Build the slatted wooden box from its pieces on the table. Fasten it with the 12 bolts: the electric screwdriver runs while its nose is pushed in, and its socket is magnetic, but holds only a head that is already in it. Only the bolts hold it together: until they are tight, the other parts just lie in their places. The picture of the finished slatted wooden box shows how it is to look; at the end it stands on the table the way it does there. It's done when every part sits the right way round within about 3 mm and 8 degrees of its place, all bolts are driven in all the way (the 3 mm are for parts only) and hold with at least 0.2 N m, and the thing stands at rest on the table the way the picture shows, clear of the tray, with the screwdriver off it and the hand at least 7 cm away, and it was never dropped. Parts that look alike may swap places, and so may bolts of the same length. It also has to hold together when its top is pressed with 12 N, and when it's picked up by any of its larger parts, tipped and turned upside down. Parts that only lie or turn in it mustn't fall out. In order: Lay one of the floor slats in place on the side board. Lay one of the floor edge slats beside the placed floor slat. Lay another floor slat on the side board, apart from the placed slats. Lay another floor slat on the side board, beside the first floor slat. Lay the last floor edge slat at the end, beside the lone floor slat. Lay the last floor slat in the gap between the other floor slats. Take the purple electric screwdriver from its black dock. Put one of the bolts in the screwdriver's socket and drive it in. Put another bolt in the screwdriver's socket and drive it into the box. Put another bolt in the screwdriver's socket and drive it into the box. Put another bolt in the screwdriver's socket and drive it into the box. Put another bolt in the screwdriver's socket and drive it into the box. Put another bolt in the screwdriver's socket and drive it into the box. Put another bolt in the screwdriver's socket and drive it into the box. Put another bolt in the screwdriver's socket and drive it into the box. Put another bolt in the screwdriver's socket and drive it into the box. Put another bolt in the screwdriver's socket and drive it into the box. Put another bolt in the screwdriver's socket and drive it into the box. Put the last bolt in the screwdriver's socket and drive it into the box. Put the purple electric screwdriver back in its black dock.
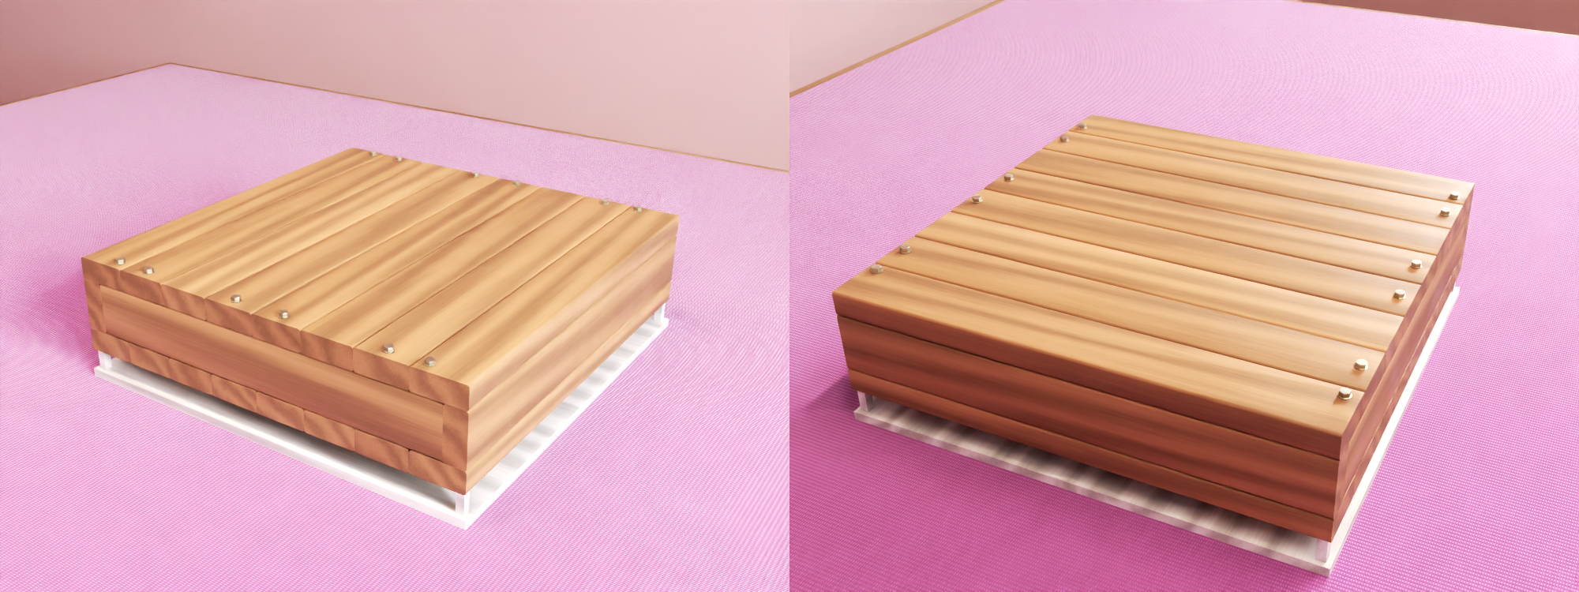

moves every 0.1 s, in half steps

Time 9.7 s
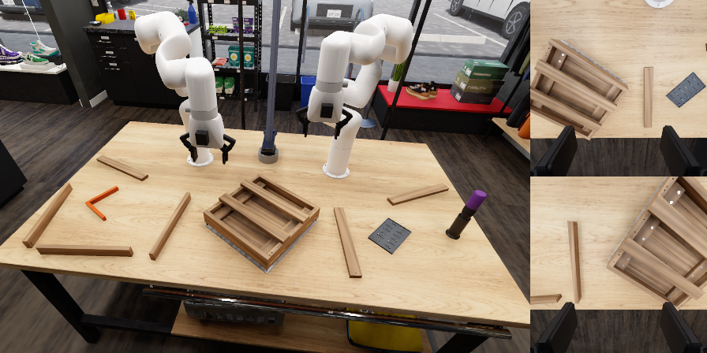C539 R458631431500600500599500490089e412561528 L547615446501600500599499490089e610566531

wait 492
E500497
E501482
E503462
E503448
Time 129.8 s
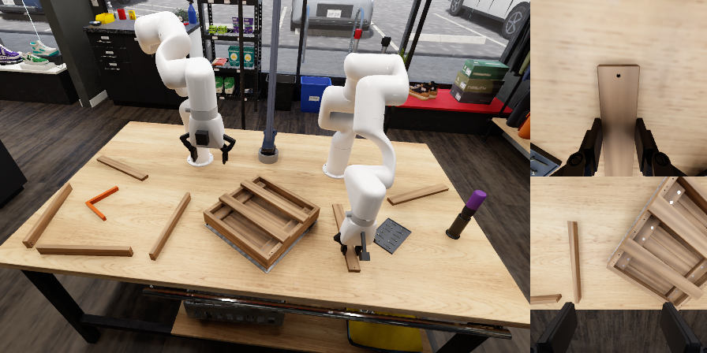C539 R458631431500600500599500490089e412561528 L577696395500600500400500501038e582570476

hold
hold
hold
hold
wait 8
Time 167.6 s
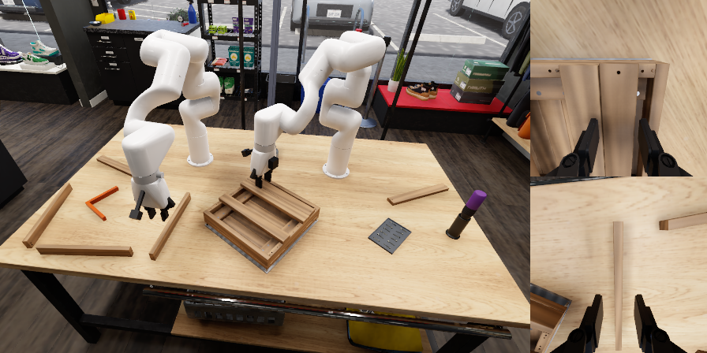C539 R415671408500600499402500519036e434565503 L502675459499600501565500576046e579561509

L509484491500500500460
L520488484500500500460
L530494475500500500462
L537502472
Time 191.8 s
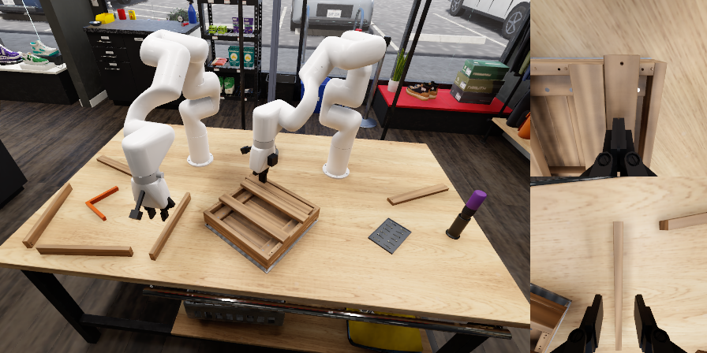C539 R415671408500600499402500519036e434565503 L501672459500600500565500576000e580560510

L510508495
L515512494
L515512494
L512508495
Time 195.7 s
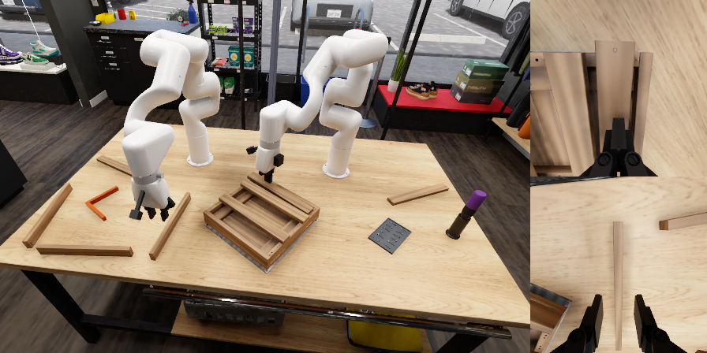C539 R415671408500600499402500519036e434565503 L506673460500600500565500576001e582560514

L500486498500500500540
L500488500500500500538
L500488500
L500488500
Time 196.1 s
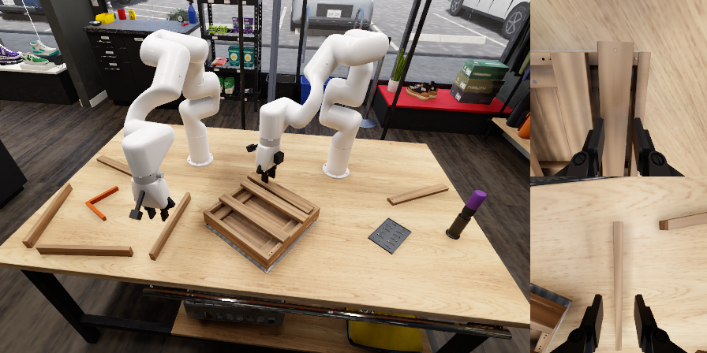C539 R415671408500600499402500519036e434565503 L506670460500600500565500576037e583560515

L500490500
hold
hold
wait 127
L500504500
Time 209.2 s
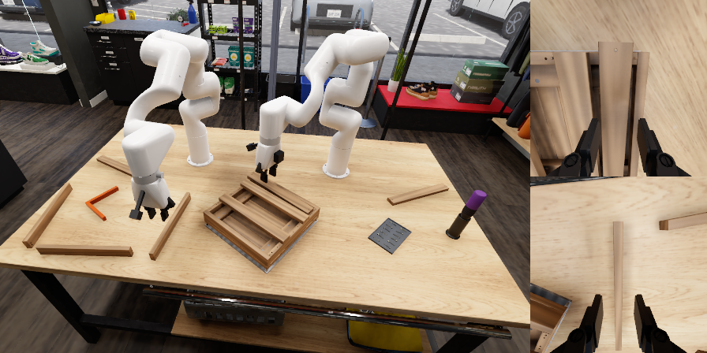C539 R415671408500600499402500519036e434565503 L506669460500600500565500576044e584560516

L498508500
L498514500502502500500
L496518496502504502500
L497518494
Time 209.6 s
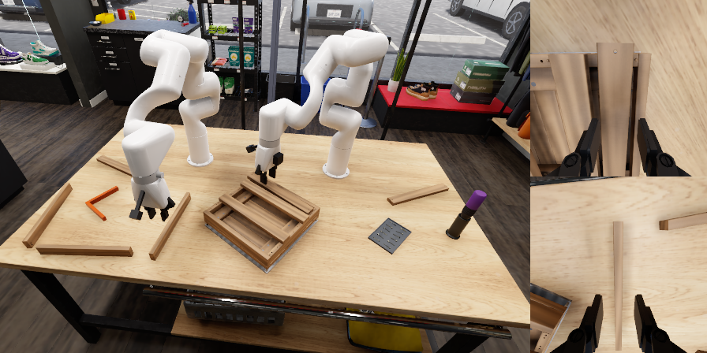C539 R415671408500600499402500519036e434565503 L506672460500600501566500575044e583560514

L498516496500502502500
L498508498500502502500
hold
hold
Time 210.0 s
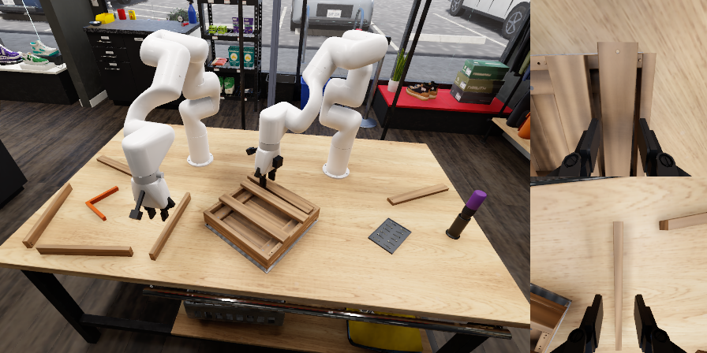C539 R415671408500600499402500519036e434565503 L506674460499600501567500574044e582560512

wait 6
L500502500
L500506500
L500512500
L498512500
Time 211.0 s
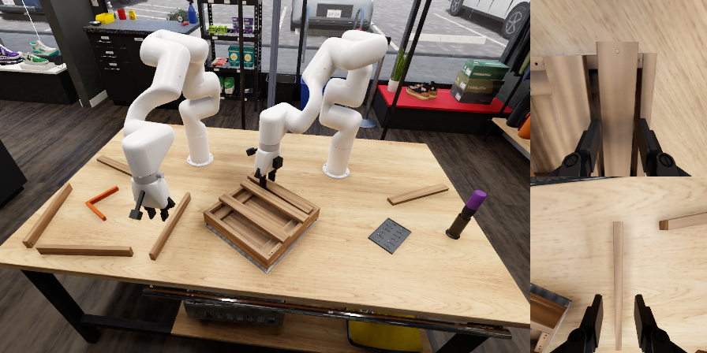C539 R415671408500600499402500519036e434565503 L506675460499600501567500574044e581560511

L498510500
hold
L500500500
hold
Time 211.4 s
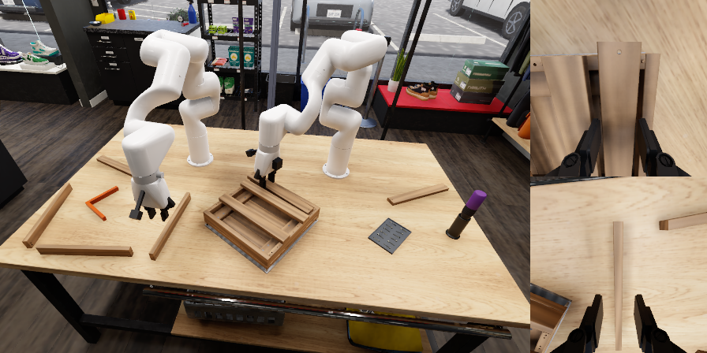C539 R415671408500600499402500519036e434565503 L505676460499600501567500575043e581560511

hold
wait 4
L500500500
hold
hold
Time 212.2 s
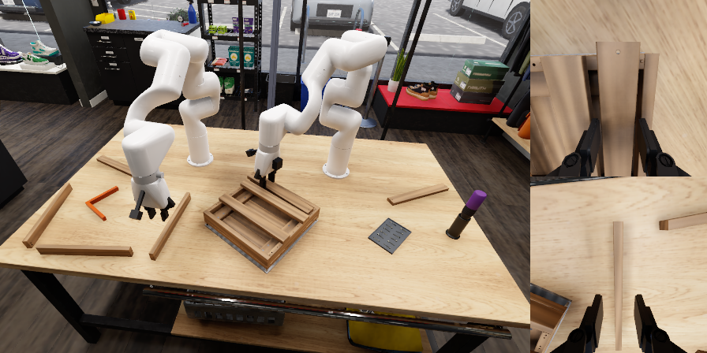C539 R415671408500600499402500519036e434565503 L505676460499600501567500575043e581560511

hold
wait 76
L500500502
L502502504
L503502506
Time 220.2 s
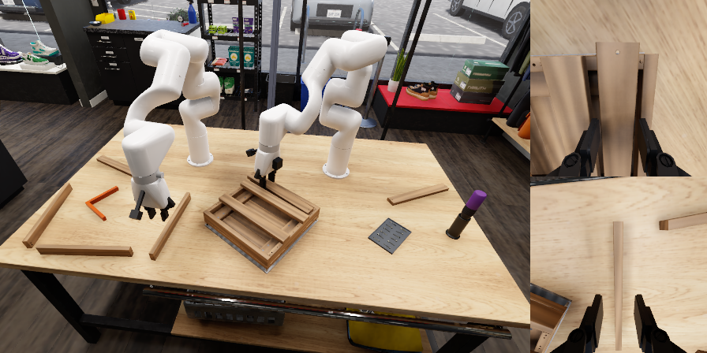C539 R415671408500600499402500519036e434565503 L506676460499600501567500575044e581560511

L505502506
hold
L502502500
hold
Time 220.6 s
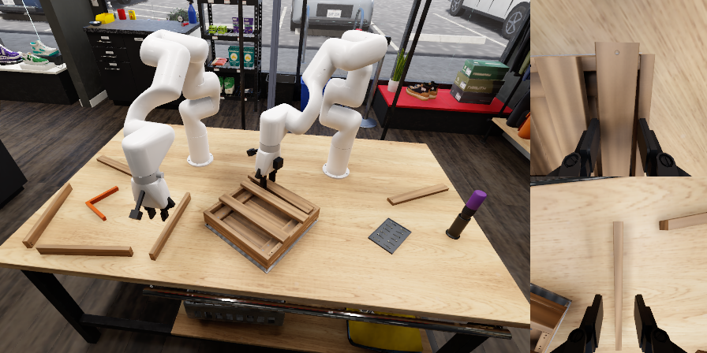C539 R415671408500600499402500519036e434565503 L506676461499600501567500574044e581560512

L500502500
hold
hold
L500500500
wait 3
L500500500500500500460
L500500500500500500460
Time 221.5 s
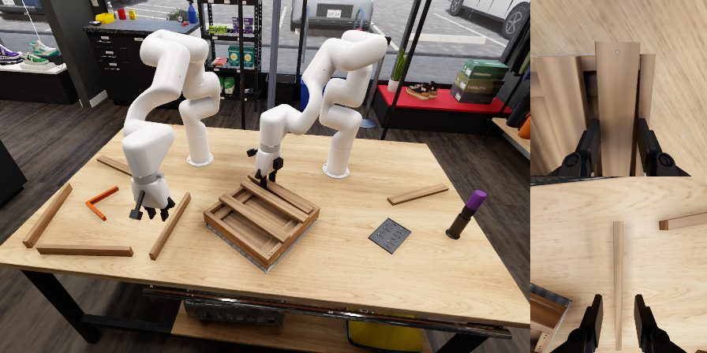C539 R415671408500600499402500519036e434565503 L506676461499600501567500574040e581560511

L500500500500500500460
L500500500500500500490
L500500500500500500490
L500500500500500500490
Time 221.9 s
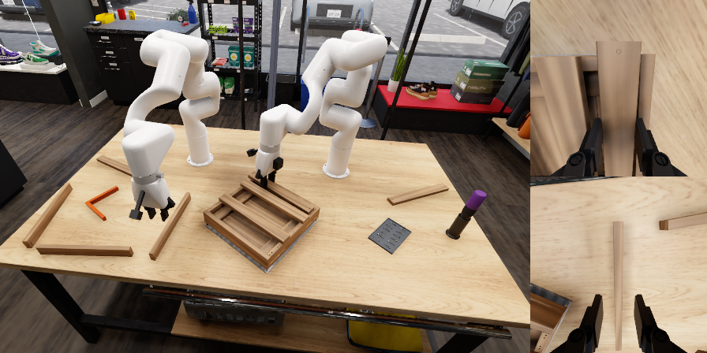C539 R415671408500600499402500519036e434565503 L506676461499600501567500574037e581560511

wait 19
L500498500
L500494500
L500490496
L499486492500498498500
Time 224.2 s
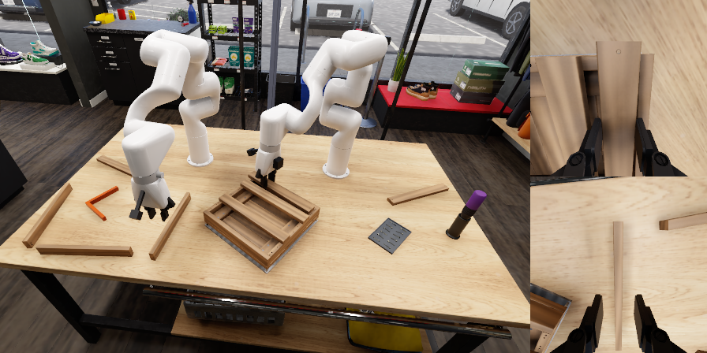C539 R415671408500600499402500519036e434565503 L506675460499600501567500574037e581560512

L501488486
L502492482500496498500
L504496483
L501496488498498500500
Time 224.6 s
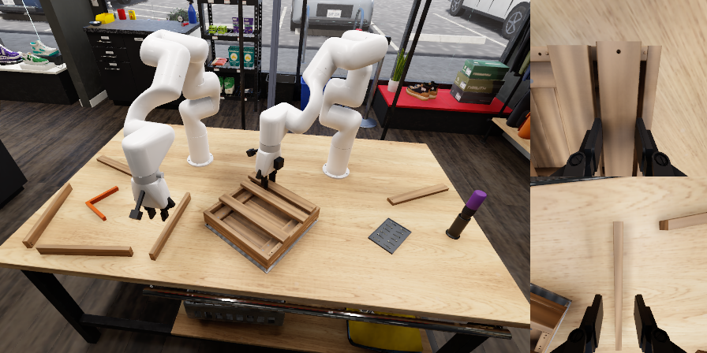C539 R415671408500600499402500519036e434565503 L507674458500600501565499576037e581560511

hold
hold
hold
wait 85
L500502498
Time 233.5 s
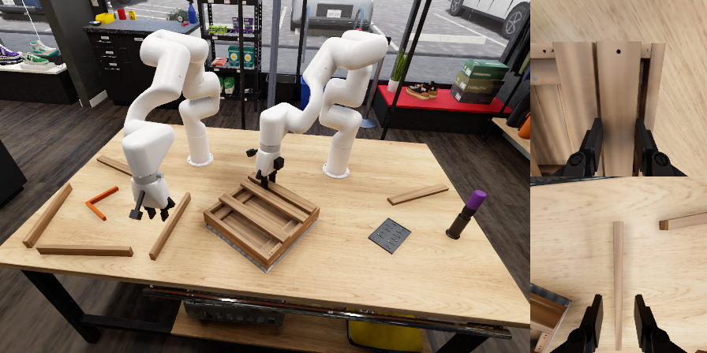C539 R415671408500600499402500519036e434565503 L506674456499600501565500576037e581560511

L498504498
L498506498
L496506496
L498506496
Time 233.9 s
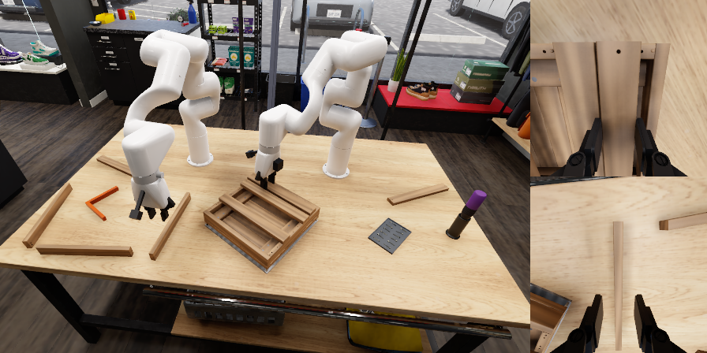C539 R415671408500600499402500519036e434565503 L506675456500600501565500576037e580560510

L498504496
hold
hold
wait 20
L500500500500500500514
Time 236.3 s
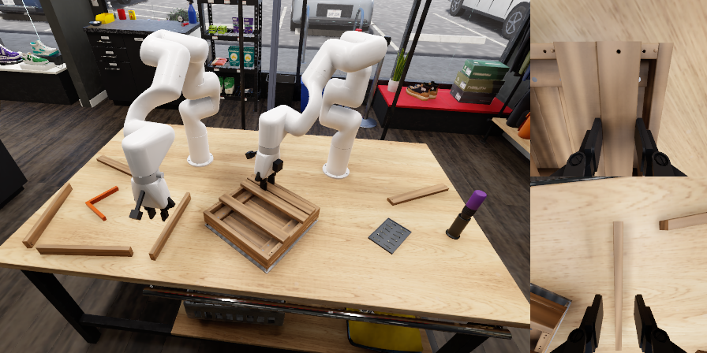C539 R415671408500600499402500519036e434565503 L506675456499600501565500576037e580560509

L500500500500500500509
hold
hold
hold
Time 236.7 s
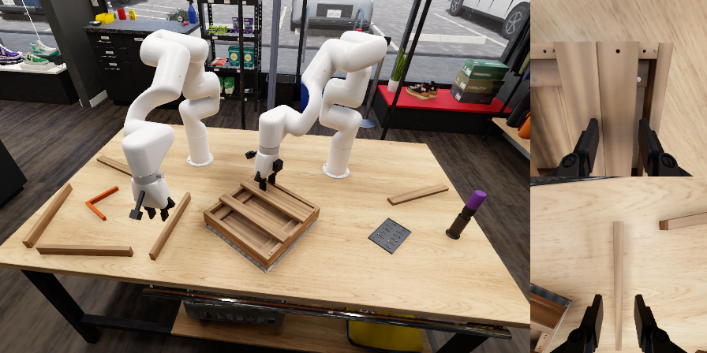C539 R415671408500600499402500519036e434565503 L506675456499600501565500576047e580560509

hold
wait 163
R500504504
R502514516
R505528532
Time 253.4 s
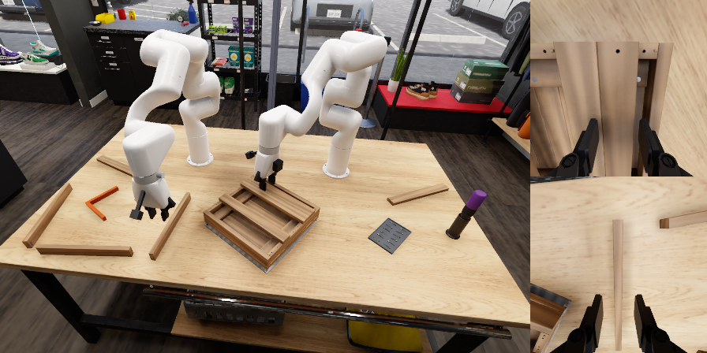C539 R416672409500600499402500519036e433565504 L506675456499600501565500576046e580560509

R509548549
R510564561
R510568557
R506558538
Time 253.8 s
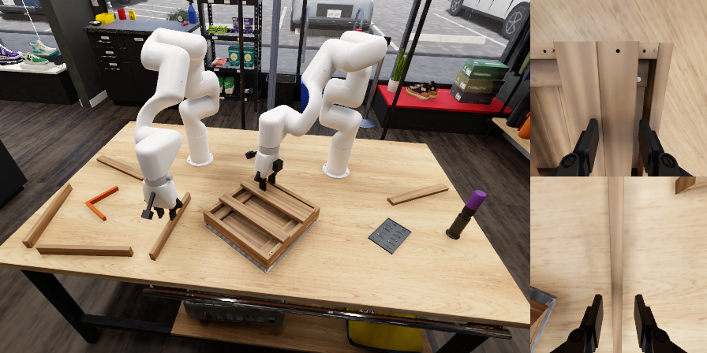C539 R417683420500600499402500519036e432564507 L506675456499600501565500576046e580560509

R502552522
R499542508
R500528498
R502520498
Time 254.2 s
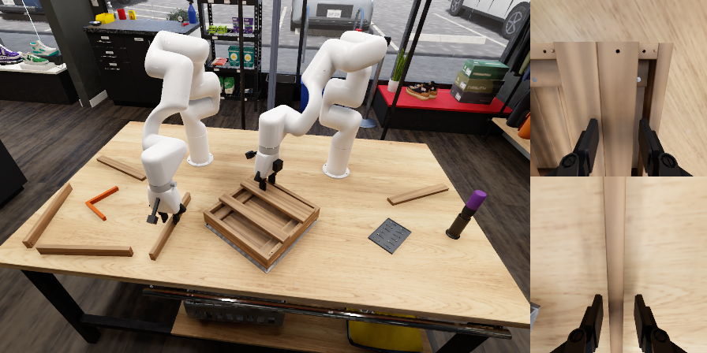C539 R418692423500600500402500519036e435566502 L506675456499600501565500576046e580560509

hold
hold
hold
R500500500500500500464
hold
